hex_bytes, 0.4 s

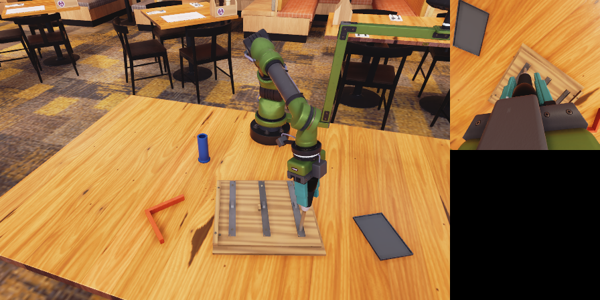R 202 561 534, 13 98 -17, -73 -2 -68, 39. Camera 720, -1 60 80, 100 2 0

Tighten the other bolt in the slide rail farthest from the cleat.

8048017FC800800800B06
